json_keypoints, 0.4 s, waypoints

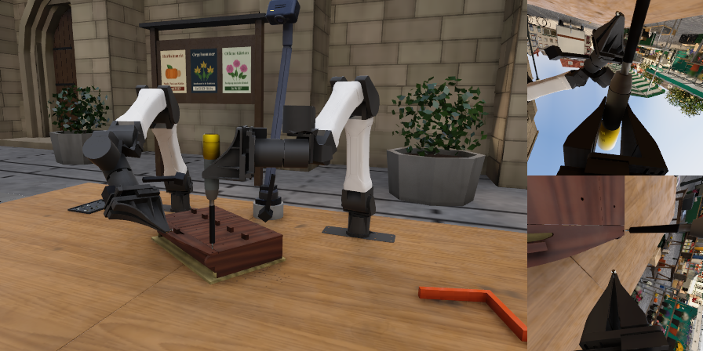R 495 -40 108, 32 69 -65, 18 63 75, 2. L 475 57 228, 37 -93 1, 93 37 1, 29. Camera 1119 433 368, -91 -37 -19, -38 93 1
{"right": {"points": [456.6, -122.4, 186.0, 492.6, -46.6, 99.6, 496.5, -32.8, 116.0]}, "left": {"points": [430.9, 169.0, 226.2, 497.8, 66.4, 227.9, 452.0, 48.3, 227.2]}}

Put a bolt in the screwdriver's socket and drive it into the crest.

{"right": {"points": [440.3, -83.2, 188.3, 468.1, -0.1, 105.7, 470.5, 12.2, 121.3]}, "left": {"points": [430.9, 169.1, 225.1, 495.4, 65.5, 227.2, 454.2, 49.3, 226.5]}}
